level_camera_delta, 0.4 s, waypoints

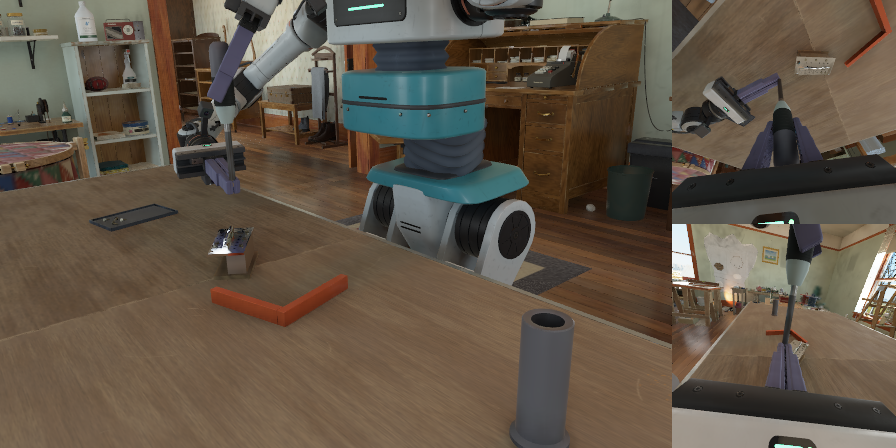R -189 221 936, 44 16 -88, -90 0 -44, 1. L -194 64 925, -50 86 -10, 20 0 -98, 34. Base. Camera 323, -1 30 95, 100 5 0

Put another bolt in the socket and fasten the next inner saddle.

R500499500500500500512 L501500500500500499466 B500500500
